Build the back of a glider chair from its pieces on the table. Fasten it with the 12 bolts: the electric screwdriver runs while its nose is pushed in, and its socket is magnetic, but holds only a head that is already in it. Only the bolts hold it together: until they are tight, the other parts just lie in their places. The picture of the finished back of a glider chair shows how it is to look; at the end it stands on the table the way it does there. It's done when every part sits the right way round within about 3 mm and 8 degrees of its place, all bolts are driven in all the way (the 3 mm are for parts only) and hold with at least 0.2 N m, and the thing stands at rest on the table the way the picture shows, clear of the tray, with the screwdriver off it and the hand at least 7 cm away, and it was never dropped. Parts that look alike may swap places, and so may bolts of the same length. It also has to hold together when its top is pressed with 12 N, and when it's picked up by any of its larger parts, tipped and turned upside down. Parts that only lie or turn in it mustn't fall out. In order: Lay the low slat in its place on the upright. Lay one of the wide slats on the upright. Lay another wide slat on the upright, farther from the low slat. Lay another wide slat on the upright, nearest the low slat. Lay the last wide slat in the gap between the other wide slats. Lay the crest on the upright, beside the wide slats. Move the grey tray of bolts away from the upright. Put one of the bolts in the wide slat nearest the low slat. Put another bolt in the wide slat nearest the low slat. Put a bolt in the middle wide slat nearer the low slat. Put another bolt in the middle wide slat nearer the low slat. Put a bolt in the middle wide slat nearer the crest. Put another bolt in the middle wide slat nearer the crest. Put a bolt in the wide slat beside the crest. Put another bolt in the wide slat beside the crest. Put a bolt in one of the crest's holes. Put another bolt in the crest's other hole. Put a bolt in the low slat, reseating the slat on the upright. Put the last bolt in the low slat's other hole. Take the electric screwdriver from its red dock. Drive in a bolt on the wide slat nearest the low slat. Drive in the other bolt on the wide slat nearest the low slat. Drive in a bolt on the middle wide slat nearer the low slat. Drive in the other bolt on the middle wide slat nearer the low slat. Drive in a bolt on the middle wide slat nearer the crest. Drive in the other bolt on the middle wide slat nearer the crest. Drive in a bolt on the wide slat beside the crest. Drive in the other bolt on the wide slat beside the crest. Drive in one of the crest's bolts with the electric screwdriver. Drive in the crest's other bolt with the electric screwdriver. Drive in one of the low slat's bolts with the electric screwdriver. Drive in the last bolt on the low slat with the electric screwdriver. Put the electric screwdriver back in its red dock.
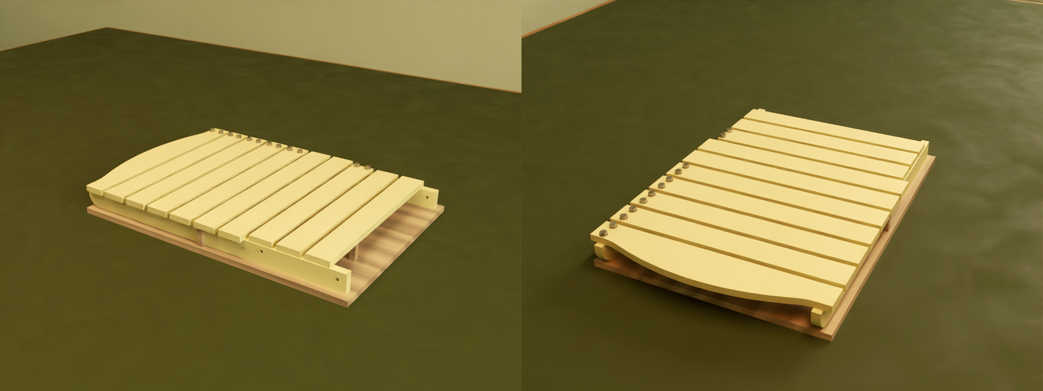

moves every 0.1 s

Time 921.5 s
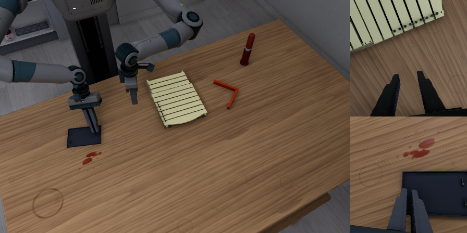C555 R419777419519588456402516490008e337673425 L461757449500600500514500401036e520700509

R499500500491475515500e512500499
R499501501493481511500e506504500
R500499501496487508500e502505500
R500499501498493505500
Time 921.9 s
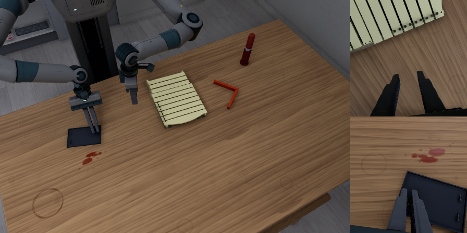C555 R418777419517587454405501467008e340674424 L461757449500600500514500401036e520701509

hold
hold
hold
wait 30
R500501501499499500500
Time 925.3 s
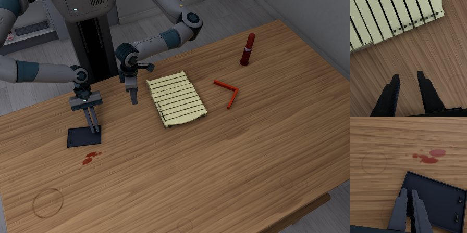C555 R419777419517587453406500466008e340674424 L461757449500600500514500401036e520701509

R501503501499498500500
R501506501500498500500
R501506500500498500500
R500505500
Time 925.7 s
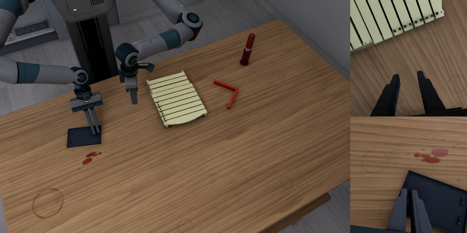C555 R419780419518587454407500464008e340675424 L461757449500600500514500401036e520701509

R500503500
R500502501
hold
R500500501500500500497
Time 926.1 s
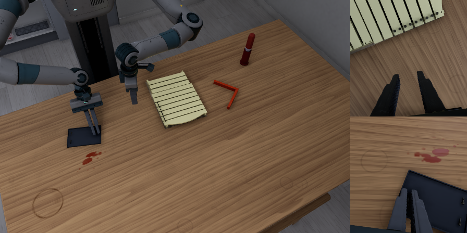C555 R419780419518587453407500464006e340676424 L461757449500600500514500401036e520701509

hold
R499500501500500500497
hold
hold
R500499500
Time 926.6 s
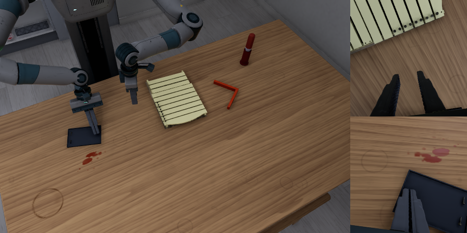C555 R419780419518587453407500464002e340676424 L461757449500600500514500401036e520701509

R500497500
R500494501
R501490501500500499500
R502488503502503497500
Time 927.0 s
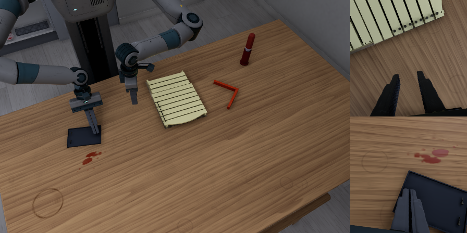C555 R419779419518587454407500464002e340675424 L461757449500600500514500401036e520701509

R505487505504506493500
R509487509507510489500
R512488512510513485500
R515490514513517481500
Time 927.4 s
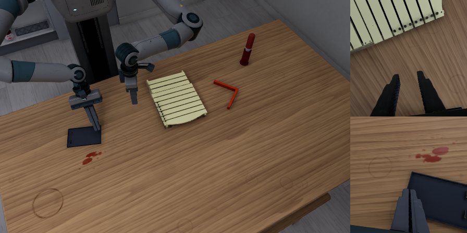C555 R422775421524588458404514475002e335676425 L461757449500600500514500401036e520701509

R518492517516521478500
R519494518519524476500
R520494519521524476500e477524506
R520494519522524477500
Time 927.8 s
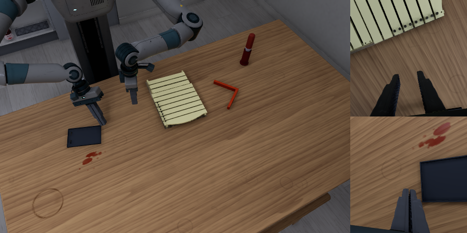C555 R428773427538587469409542508002e327683426 L461757449500600500514500401036e520701509

R520493520523524478500
R520493520525523479500
R520493520526523480500
R520493519528522481500e486522508
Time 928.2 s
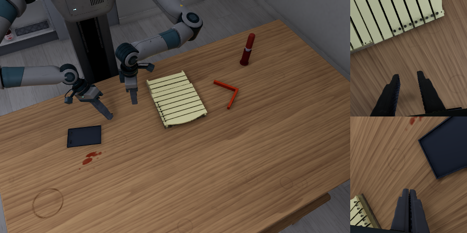C555 R435771434553583482431554547002e320692429 L461757449500600500514500401036e520701509

R520493519529522482500
R520492518530521484500
R520492518531520486500
R520492518531519487500
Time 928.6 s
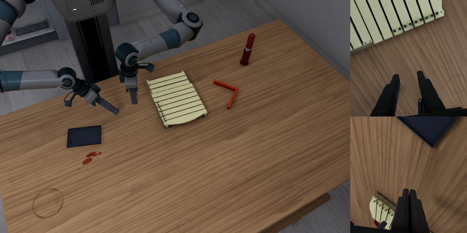C555 R442768440566575495458541581002e316700432 L461757449500600500514500401036e520701509

R520492519531518488500e498519507
R520493518529516490500
R522493516525513492500
R523495513519510494500
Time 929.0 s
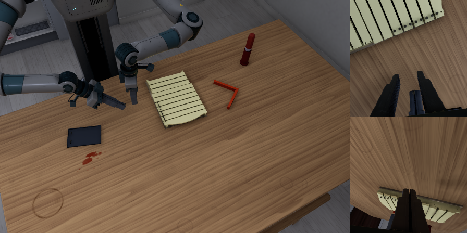C555 R450766446575566507480512597002e316706434 L461757449500600500514500401036e520701509

R522496511513507496500
R519497508508504498500
R514498505
R509498503501500499500
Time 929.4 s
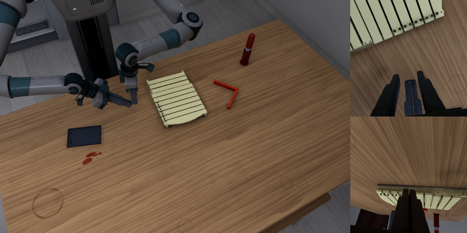C555 R457765449578562510487500599002e321711434 L461757449500600500514500401036e520701509

hold
hold
hold
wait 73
L500500501500500500493
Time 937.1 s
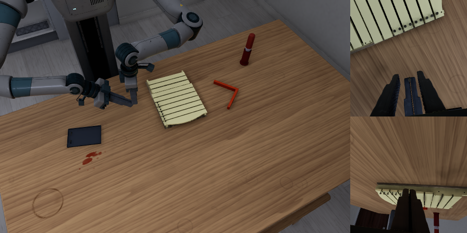C555 R458765449578562511487500599002e321711434 L461757449500600500514500401036e520701509

L499501501
L499503501500500500493
L499505500500500500493
L499506500500500500493
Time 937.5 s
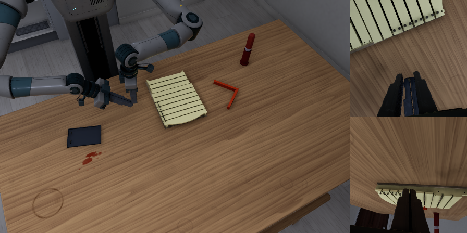C555 R458765449578562511487500599002e321711434 L461758449500600500514500401022e520701509

L499506500500500500492
L499505501
L500504501
hold
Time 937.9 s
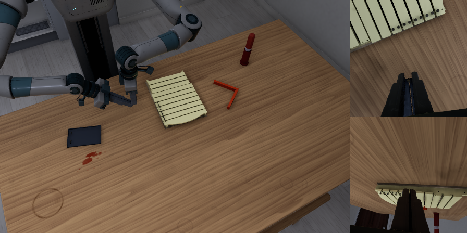C555 R458765449578562511487500599002e321711434 L460760449500600501514501401014e519703509

hold
L500499501499500500494
hold
L500499501500500500497
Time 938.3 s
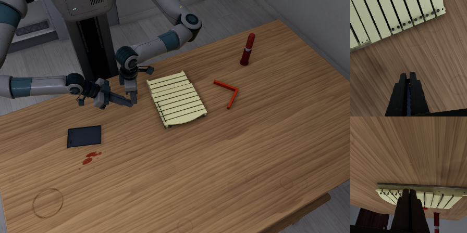C555 R458765449578562511487500599002e321711434 L460761449500600500514500401007e520703509

hold
hold
hold
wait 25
R500499502500500500515
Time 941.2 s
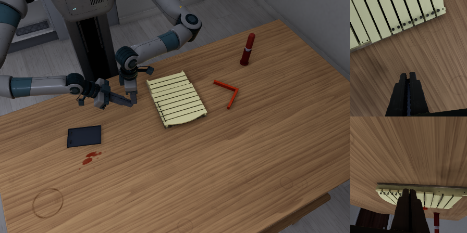C555 R458765449578562511487500599002e321711434 L460761449500600501514501401006e519703509

R500499502500500500507
hold
hold
hold
R499499501
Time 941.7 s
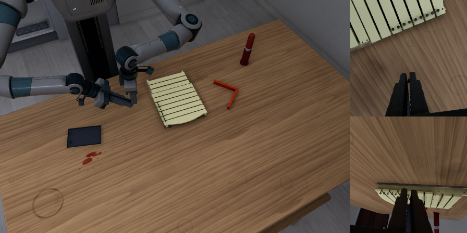C555 R458765449578562511487500599008e321711434 L460761449500600501514500401006e519703509

R497500501
R493500500 L502498502
R489500498500500502500 L504497501
R482501495499500506500e493485496 L507496500500501500500
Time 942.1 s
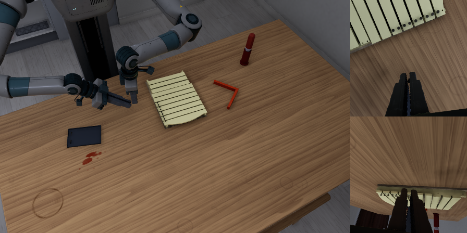C555 R455765448577563510487500599008e319711435 L461760449500600501514500401006e520703509

R475502490499500511497 L512496499500503500500
R466505484498500517500 L520497496500507500500
R458507477498500523500 L528499492499511500500
R450508470497500530500e508459487 L536502488499515500500
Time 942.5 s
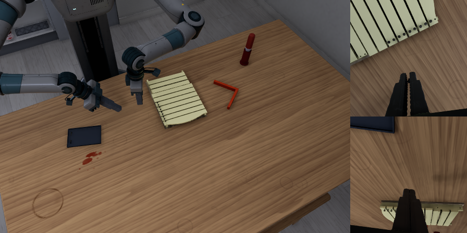C555 R442768441562578509487499599000e317702432 L469760446500600500504500400006e522701511

R443508464496501536500 L543504484499519500500
R439508461496501540500 L548507481500523500500
R437507461495501542500 L551508479500525500500
R435505461495500542500 L552509478500525500500
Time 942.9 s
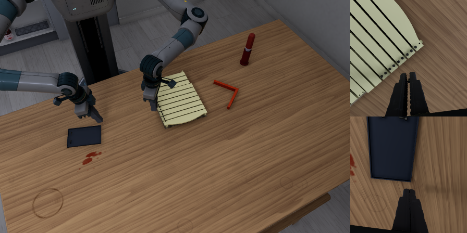C555 R420771427520598504489498599000e323688428 L486763439500600501476501403006e526698514

R435503461495500542500e540474490 L550508478499524500500
R437502461495501541500 L545509481499521500500
R443502463495501538500 L538509485499518500500
R452503469495501533500 L529510489499513499500
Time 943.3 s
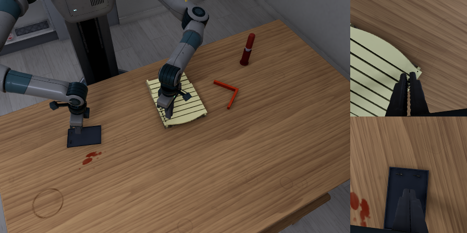C555 R399773413473596499490499600000e336680425 L501766432499600501453501412006e527697514

R461505476496500527500 L520511493499509499500
R471507483497500520500 L511511496499505499500
R480508488497500513500 L505509498
R489508494498500507500 L501506500
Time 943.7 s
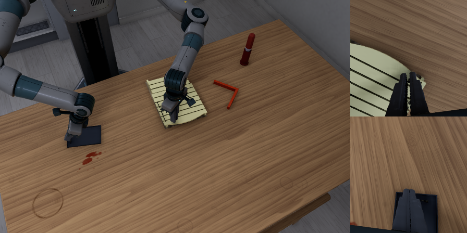C555 R389776407452588496491500600000e344682425 L506770431500600501447501415006e526698513

R495507498 L500503500
hold
hold
L499499501
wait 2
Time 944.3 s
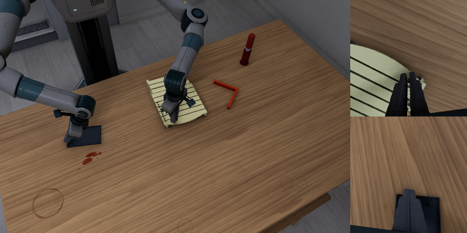C555 R388777407451587495491500600000e346683425 L506771431500600500447501415006e526699513

hold
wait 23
L495500499
L488500496
L484501494
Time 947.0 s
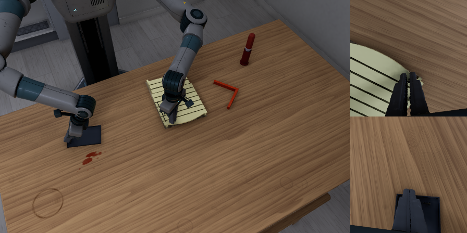C555 R388777407451587495491500600000e346683425 L503771430500600500447500415006e525699513

L483501493
L487501495
L491501497
hold
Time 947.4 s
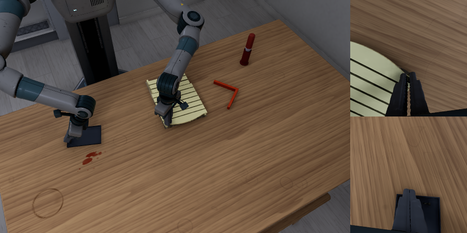C555 R388777407451587495491500600000e346683425 L499772427500600501447501415006e522699510

L499501501
hold
L500501501
hold
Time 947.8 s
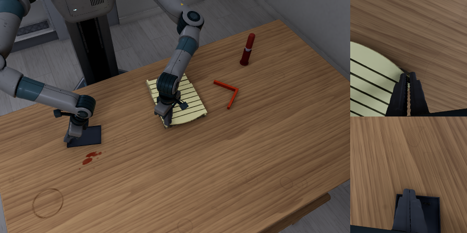C555 R388777407451587495491500600000e346683425 L499772427500600500447501415006e522699510

L501500501
hold
L500501502
hold
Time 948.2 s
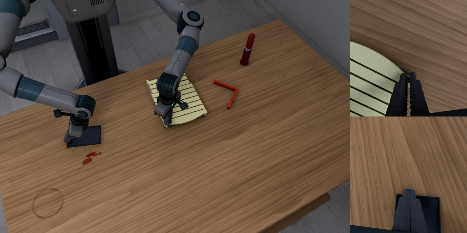C555 R388777407451587495491500600000e346683425 L499772427500600500447501415006e522699510

L499500501
hold
L500501501
hold
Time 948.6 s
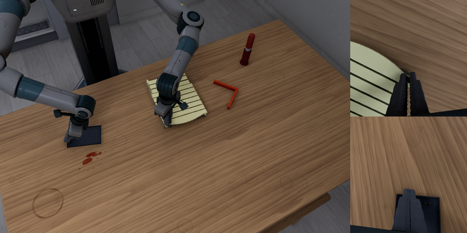C555 R388777407451587495491500600000e346683425 L499772427500600501447501415006e522700509

hold
L500499501
L500500501
hold
L500501501
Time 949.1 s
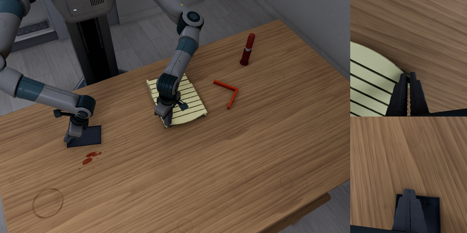C555 R388777407451587495491500600000e346683425 L499773427500600500447501415006e521700510

hold
hold
L500500501
hold
L500500501
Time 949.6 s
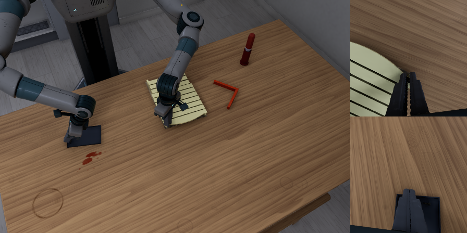C555 R388777407451587495491500600000e346683425 L499773427500600501447501415006e521700510

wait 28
L500500501
hold
L500501502
hold
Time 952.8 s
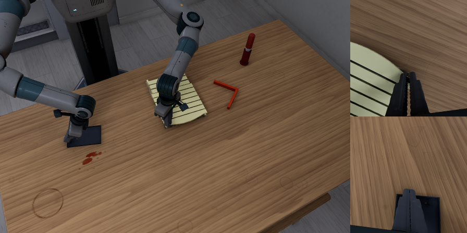C555 R388777407451587495491500600000e346683425 L499774427500600500447501415006e521700510

L499500502
L499500501
L500500500
L501500500
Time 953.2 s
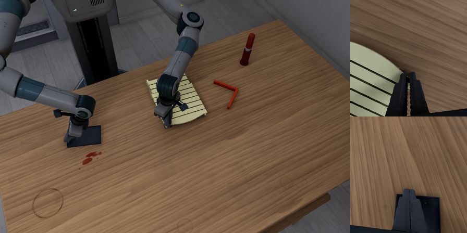C555 R388777407451587495491500600000e346683425 L499774428500600501447501415006e521700510

L501501501
hold
L501501502
L500501502
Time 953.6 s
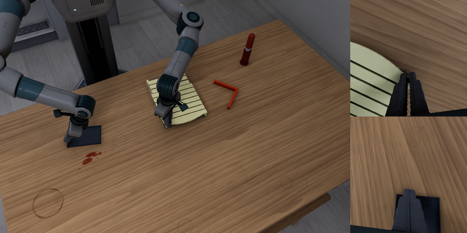C555 R388777407451587495491500600000e346683425 L499774427500600501447501415006e521700510

hold
L500501501
hold
hold
hold
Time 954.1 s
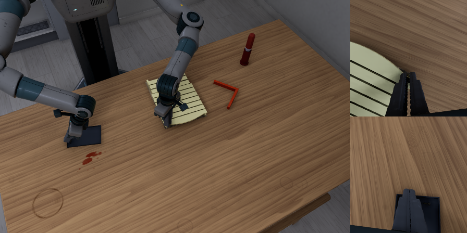C555 R388777407451587495491500600000e346683425 L499774428500600500447501415006e521701510

L500500501
hold
hold
hold
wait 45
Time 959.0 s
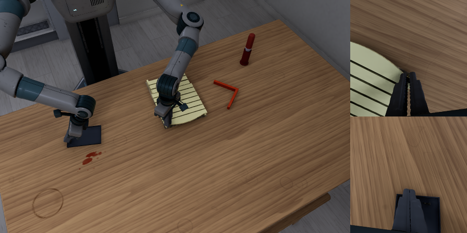C555 R388777407451587495491500600000e346683425 L499774427500600501447501415006e521700510

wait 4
L500500501500500500506
R499500501
R499502501500499500500 L500500501
R498504501500498500500
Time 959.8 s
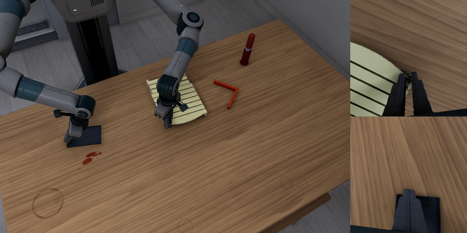C555 R388778407451587495491500600000e345683425 L499774427500600501447501415012e521701510

R498505501500497500500
R498505501500497500500 L500498501
R499504501 L500497501
L500494501
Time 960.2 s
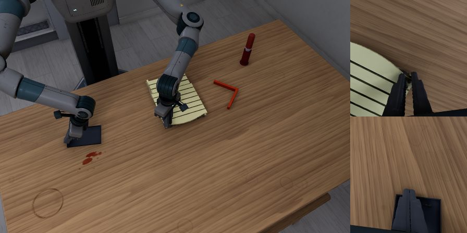C555 R388780407451587494487500599000e345684425 L499774427500600501447501415012e521700510

L499491501
R501499501 L496487502500499500500
R502499501 L492484504500497500524
R503499501 L485482509499493500500
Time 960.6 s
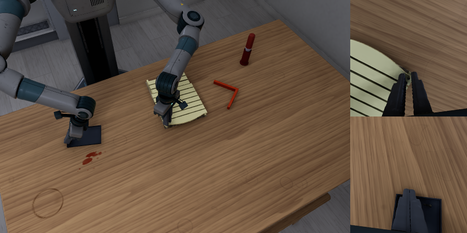C555 R388780407451587494487500599000e346684425 L498770428500600501448501414023e522699509

R504499501 L478481514499489500500
R504499502 L469479519500484500500
R504499502 L462478523500480500500
R503499502 L456478526501477500500
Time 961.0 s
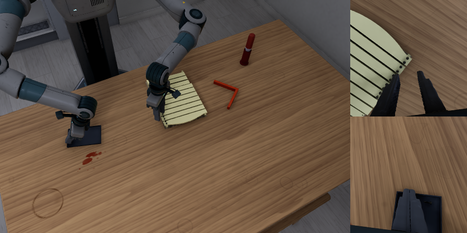C555 R389780407451587494487500599000e347684425 L488763433501600500465500406036e524698511

R503499501 L454479528501476501500
L453480528501476501500
R502499501 L455482528501476501500
L460487524501479500500
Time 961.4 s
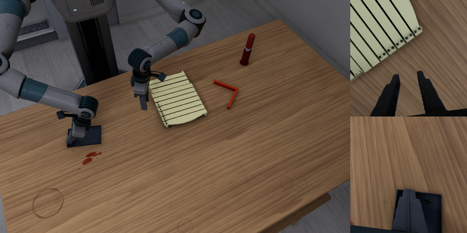C555 R390780407451587494487500599000e348685425 L472756443501600500494500400036e523698510

R500499501 L467493520501483500500
R499498501 L476499514501487501500
R499497501 L484503510500491501500
R499495501500499500500 L491505506
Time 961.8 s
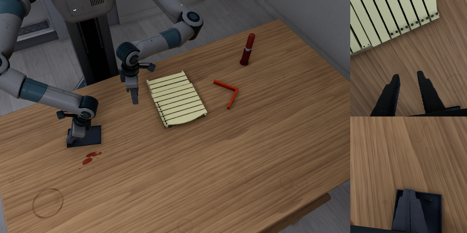C555 R390780407451587494487500599000e348685425 L462755448500600500512500401036e521700509

R500493501500498500509 L496505504
R500492500500493499500 L499504502
R501491500501488498500
R501492500502480496500 L500500501
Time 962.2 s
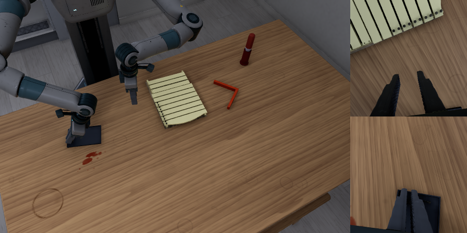C555 R390778407452587491480500598008e346683425 L461757449500600500513500401036e520702509

R502493500502473495500
R502495499502466495500
R503497498502461496500
R503499498501458497500
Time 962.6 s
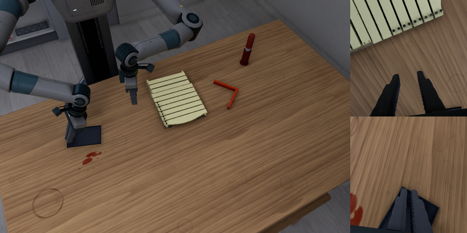C555 R391776406464590476444499583008e338679425 L461757449500600500513500401036e520702509

R504500498499457498500
R504500498497457499500e478491502
R504500498496458501500 Le499498499
R503501499495463502500
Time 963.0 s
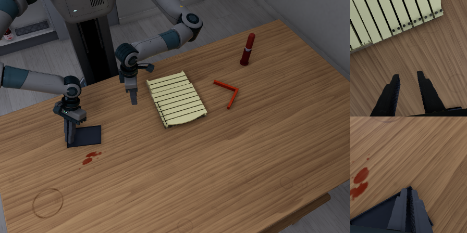C555 R392777405483590459409502542008e330676425 L461757449500600500513500401036e520702509

R504501500495469502500
R502503501496477502500
R501501501497483502500
R501500500498490501500
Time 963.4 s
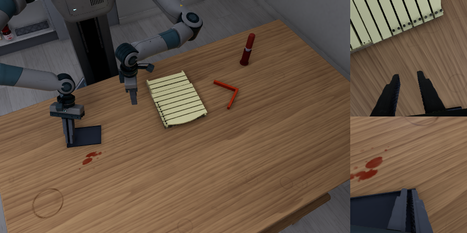C555 R393777404495587451401500511008e325674426 L461757449500600500513500401036e520701509

hold
hold
hold
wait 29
R500499501500501500500
